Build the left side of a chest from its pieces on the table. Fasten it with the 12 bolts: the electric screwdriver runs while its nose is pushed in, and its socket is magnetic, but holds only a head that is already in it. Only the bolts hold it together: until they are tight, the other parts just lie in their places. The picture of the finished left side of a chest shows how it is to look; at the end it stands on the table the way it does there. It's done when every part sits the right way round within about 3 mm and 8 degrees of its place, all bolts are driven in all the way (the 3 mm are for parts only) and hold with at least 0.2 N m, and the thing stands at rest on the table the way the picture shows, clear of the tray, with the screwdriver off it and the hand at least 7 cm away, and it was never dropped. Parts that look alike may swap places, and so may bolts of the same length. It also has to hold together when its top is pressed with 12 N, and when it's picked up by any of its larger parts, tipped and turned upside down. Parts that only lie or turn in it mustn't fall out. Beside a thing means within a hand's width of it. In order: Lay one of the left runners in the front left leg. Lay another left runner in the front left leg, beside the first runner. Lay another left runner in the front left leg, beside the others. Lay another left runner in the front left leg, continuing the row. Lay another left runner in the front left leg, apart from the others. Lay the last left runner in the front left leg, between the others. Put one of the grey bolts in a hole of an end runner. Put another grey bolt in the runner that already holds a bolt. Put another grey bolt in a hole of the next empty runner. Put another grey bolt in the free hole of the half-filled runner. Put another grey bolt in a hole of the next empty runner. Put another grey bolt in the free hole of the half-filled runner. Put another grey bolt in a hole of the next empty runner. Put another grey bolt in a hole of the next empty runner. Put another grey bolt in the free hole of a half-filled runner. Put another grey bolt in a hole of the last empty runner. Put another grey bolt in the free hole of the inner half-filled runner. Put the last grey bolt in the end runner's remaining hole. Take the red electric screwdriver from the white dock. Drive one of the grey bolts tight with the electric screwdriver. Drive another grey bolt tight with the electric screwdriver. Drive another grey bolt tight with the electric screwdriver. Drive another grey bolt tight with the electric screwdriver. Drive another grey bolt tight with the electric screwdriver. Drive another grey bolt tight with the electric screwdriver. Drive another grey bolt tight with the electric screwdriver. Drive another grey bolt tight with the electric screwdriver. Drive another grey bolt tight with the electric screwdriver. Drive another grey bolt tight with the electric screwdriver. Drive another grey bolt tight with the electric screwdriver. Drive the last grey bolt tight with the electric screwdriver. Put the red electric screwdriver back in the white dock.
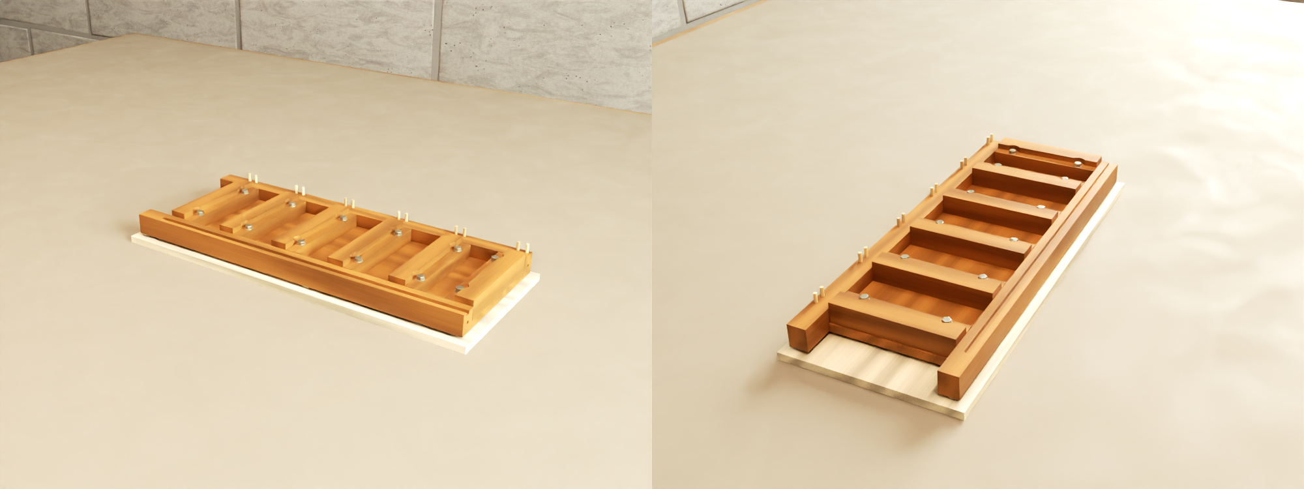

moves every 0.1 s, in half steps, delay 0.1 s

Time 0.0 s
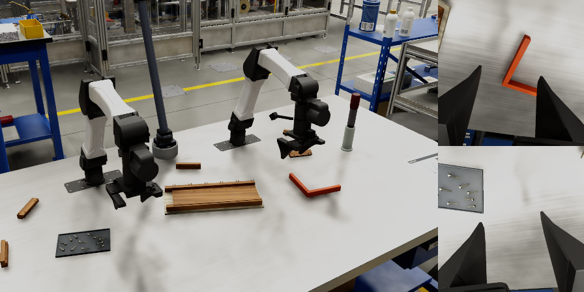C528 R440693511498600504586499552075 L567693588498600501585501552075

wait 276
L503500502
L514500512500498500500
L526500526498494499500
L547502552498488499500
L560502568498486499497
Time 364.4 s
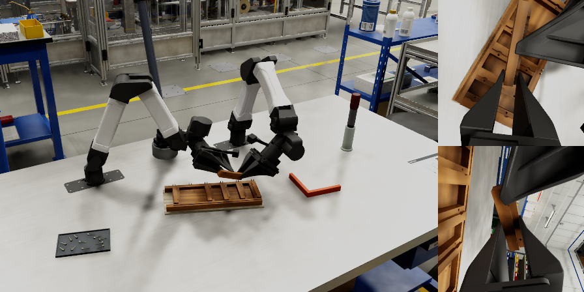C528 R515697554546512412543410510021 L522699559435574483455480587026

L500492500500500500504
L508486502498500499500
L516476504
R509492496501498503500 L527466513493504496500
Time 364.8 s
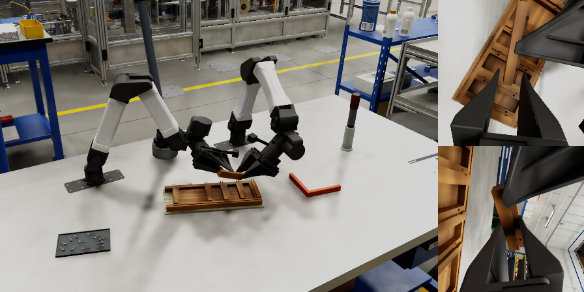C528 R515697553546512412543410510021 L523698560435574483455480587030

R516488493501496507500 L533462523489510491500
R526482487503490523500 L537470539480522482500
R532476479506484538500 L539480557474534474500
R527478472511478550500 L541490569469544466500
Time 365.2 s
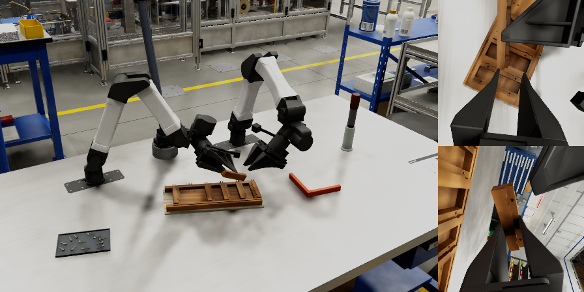C528 R520696551549522416557418512021 L530693567441579483466495594030

R512492470514476556500 L539498577468548463500
R494516474521474560500 L543504582469552462500
R480536479527476561500 L546506586471554461500
R465538485534478558500 L549506588475556458500
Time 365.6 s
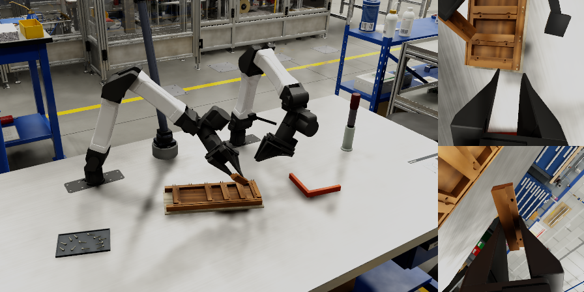C528 R519699546547554430583446514021 L539693582457588482503521598030

R452532491538478556500 L549506588480558459500
R436520499544480552500 L552506587485560462500
R425508506548482550500 L554506592489560462500
R415496516553486544500 L555506593494562462500
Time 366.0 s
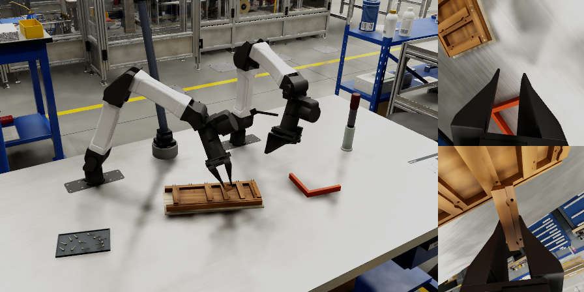C528 R507704545529585455596476515021 L549695599476596484547526584030

R407490526557490541500 L556504596496564463500
R410490530558494535500 L553500589501562466500
R414498534560496532500 L552498587504560468500
R429508533552500525500 L540496571508548474500
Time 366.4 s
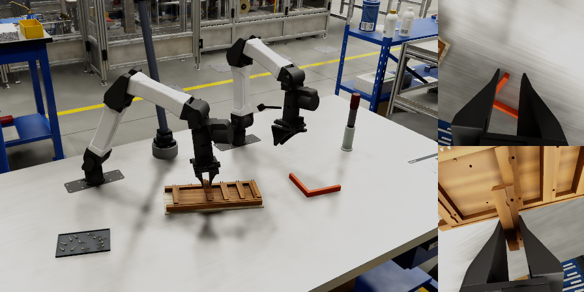C528 R489703551505600494599496515021 L560696616495599490582510556030

R449518529540502518500 L528496552507534483500
R471522518525502509500 L515496531503520490500
R485524510 L505498516502510497500
R494518503506500501500
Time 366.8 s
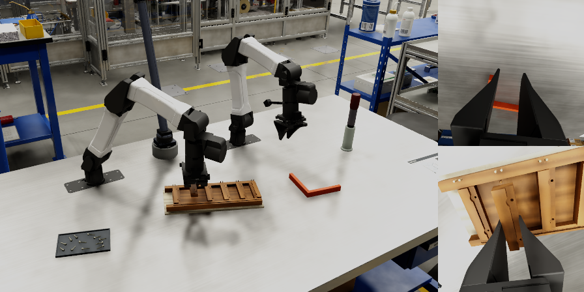C528 R482706555497599513599501513021 L564695623501600493591502542030

hold
R500506500
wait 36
R501506503
R504508505
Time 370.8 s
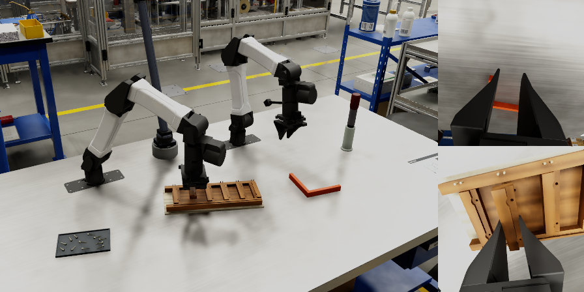C528 R481707555497599514599501513021 L564695623501600493591502541030

R505514503502500501500
R504520505504498500500
R506522506
R504518505
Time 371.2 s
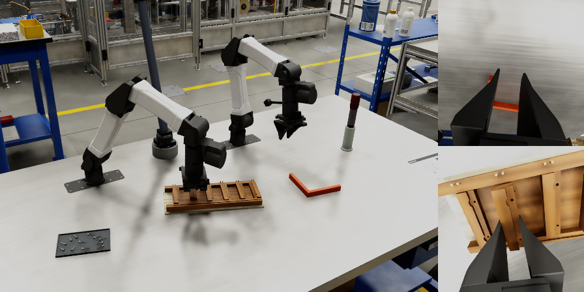C528 R482709556496599515599502514021 L564695623501600493591502541030

R504514497500500500500
R502510492500500500500
R503508495498500499500
R502502497494500499500
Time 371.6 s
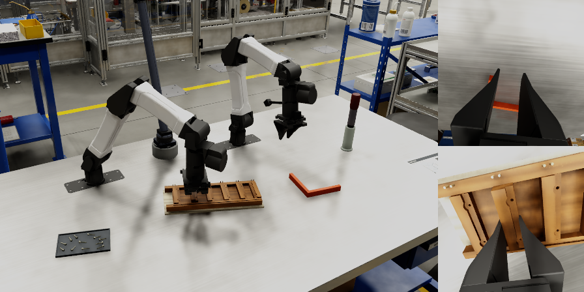C528 R482711555496599515599501514021 L564695623501600493591502541030

R500504496489500499500
R498502495486500497500
R499502497486500497500
R501502498488500498500
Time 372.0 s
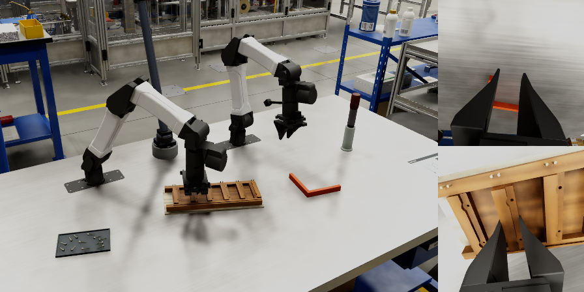C528 R482712555497599510599502514021 L564695623501600493591502541030

R503504499492500498500
R502506501
R499508502
R499510502497500501500
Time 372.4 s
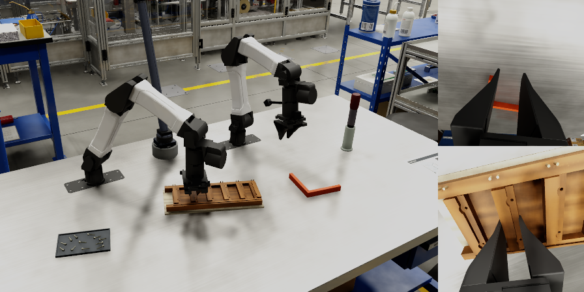C528 R482714555498600505599501515021 L564695623501600493591502541030

R500512500
R500514500
R499514502
hold
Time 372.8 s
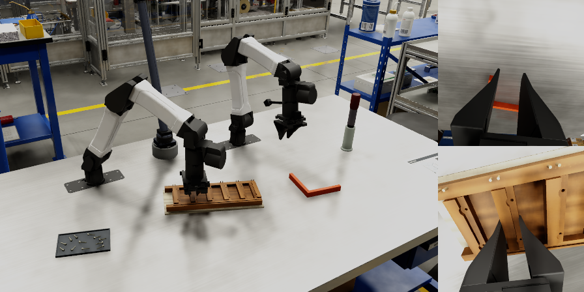C528 R482714555498600505599501515021 L564695623501600493591502541030

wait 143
R500514500499500502504
R498508499
R499502497499500502515
R501502498
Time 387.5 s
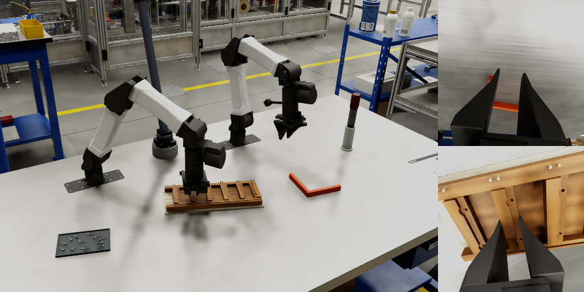C528 R482714555498600505599501514032 L564695623501600493591502541030

R502502497499500502493
R503500495 L501500503
R502498497497500501500
hold
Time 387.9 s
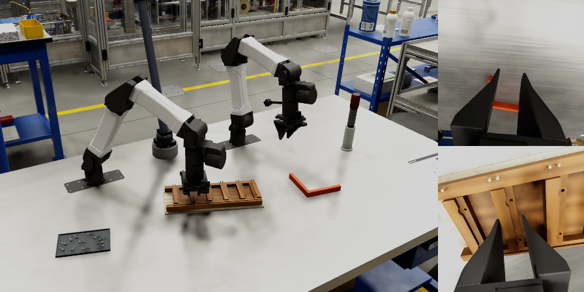C528 R482714555498600505599501514029 L564695623501600493591502541030

R500500496499502502503
R501490498500502500500
R500478500498500499500
R499464497
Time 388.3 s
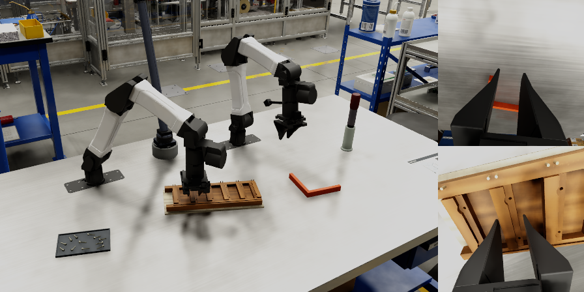C528 R482713555498600505599502514032 L564695623501600493591502541030

R498450492
R494446483499500497500
R480452466500498496497
R466464442499498497507
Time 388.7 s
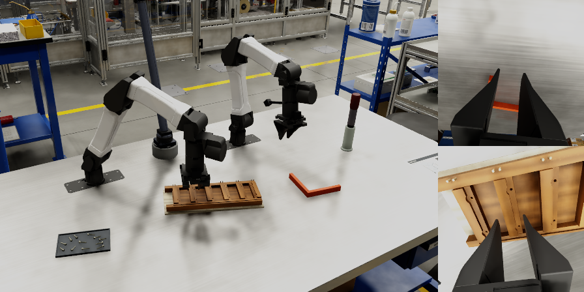C528 R481705553498600504599501514031 L564695623501600493591502541030

R455478424501498498497
R446486417
R437490416500498496500
R430492421
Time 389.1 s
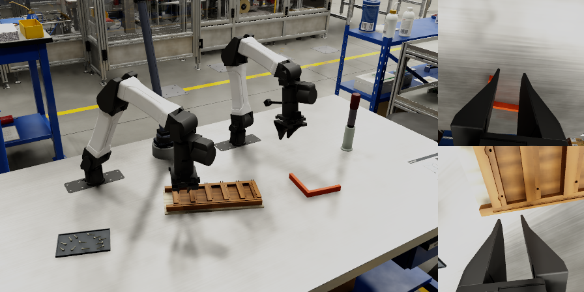C528 R472702537499600505599500515026 L564695623501600493591502541030

R419494424501498498495
R416496430503498499500
R416494437501498498500
R412494441501496498500
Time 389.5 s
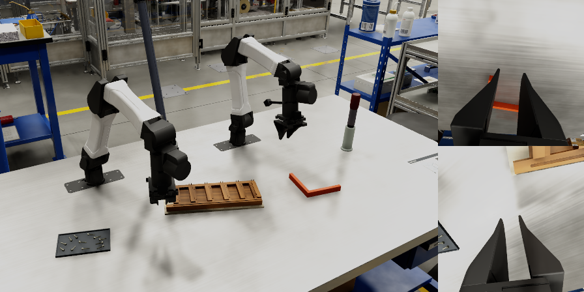C528 R457701522501600505599499516021 L564695623501600493591502541030

R410498444501496498496
R406498447502498497500
R405496456502498497497
R405494460499498497500
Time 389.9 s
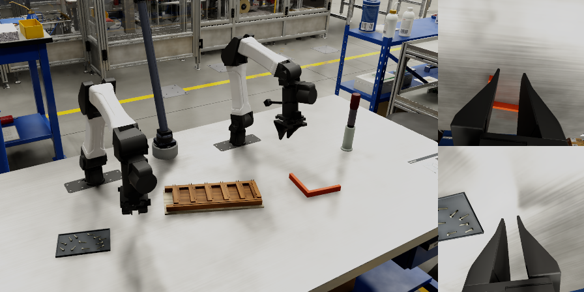C528 R439701511502600506598497518014 L564695623501600493591502541030

R402496466499498497500
R400496474499498497500
R398496477499498497497
R417494485
